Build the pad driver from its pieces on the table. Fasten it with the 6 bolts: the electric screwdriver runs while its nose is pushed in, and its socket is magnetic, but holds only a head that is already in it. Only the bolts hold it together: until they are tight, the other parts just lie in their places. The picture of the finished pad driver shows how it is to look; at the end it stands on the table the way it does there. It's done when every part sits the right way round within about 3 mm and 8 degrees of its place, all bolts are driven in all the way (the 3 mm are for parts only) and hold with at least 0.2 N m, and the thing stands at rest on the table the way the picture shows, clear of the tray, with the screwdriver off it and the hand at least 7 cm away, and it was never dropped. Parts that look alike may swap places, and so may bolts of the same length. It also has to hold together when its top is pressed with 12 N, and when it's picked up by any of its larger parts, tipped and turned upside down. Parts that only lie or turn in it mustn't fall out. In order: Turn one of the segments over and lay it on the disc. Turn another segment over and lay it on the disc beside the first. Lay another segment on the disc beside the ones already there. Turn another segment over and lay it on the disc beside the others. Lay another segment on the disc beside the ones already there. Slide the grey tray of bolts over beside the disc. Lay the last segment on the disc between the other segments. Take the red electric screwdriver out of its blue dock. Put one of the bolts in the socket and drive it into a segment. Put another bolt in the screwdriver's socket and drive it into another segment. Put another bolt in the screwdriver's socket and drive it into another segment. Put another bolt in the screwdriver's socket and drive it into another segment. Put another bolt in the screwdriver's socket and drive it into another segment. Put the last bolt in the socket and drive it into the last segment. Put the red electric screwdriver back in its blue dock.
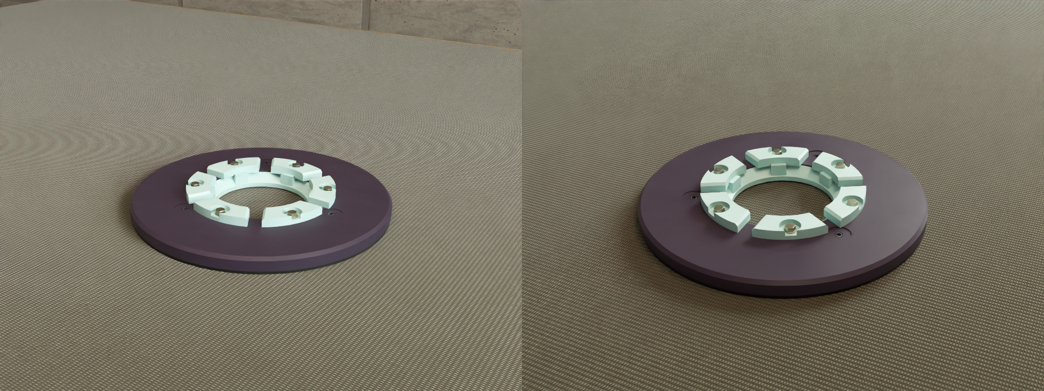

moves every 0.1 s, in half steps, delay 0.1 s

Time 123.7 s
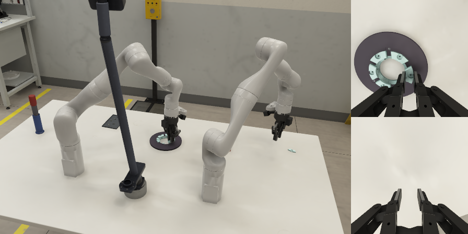C529 R643725599499600500567501574034e599597555 L498736606499600500566501424016e463606558

R584512491502490499500
R566524494502490499500
R549534496500492500500
R527538498500492500500
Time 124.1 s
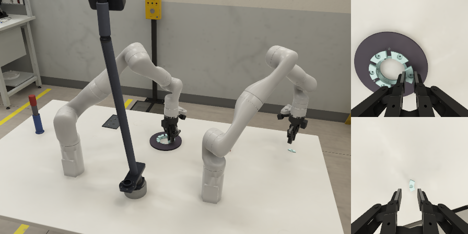C529 R657729598499600500562500578034e607603554 L498736606499600500566501424016e463605558

R514536498
R507528499500496497500
R501520502
R498510501500498500500
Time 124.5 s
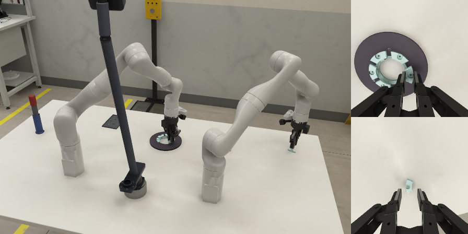C529 R660736597500600500559500581034e612608556 L498736606499600500566501424016e463606558

hold
hold
R500500500
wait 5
L500502500
L501506502499502498500
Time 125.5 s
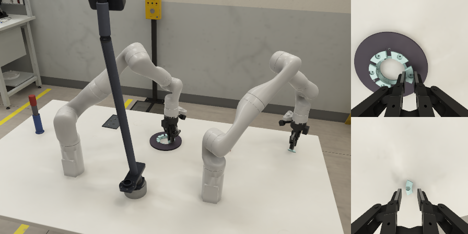C529 R660737598500600500559500581034e613609556 L498736606499600500566501424016e463606558

L500510503499504498500
L500510503
L500510500502502499500
L500508500
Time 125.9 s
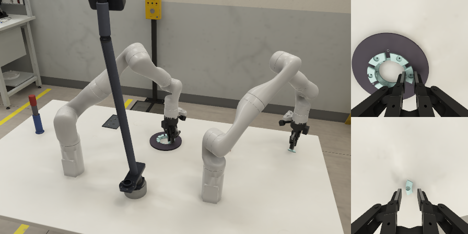C529 R660736598500600500559500581034e613609556 L498738607500600500564500423016e463606559

L499506498
hold
L499502498
hold
L496502498
hold
